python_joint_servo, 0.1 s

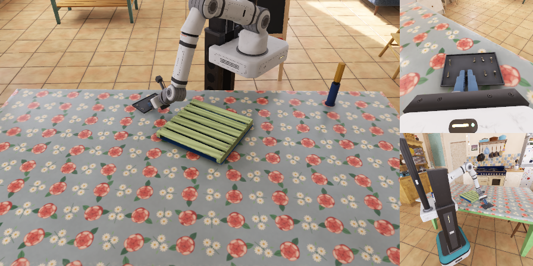R joints 89 61 98 -76 55 -26, -113 -544 778, -79 -3 -61, -4 100 0, 6. Torso joints 518. Base. Camera 957 -1316 1672, -54 55 -64, 72 69 0
arm.servo_j([1.562, 1.070, 1.704, -1.319, 0.957, -0.455])
arm.gripper.move(0.006)
torso.move(0.518)
base.move(0.000, 0.000, 0.000)

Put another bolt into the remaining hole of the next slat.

arm.servo_j([1.562, 1.054, 1.713, -1.315, 0.958, -0.463])
arm.gripper.move(0.000)
base.move(0.000, 0.000, 0.001)
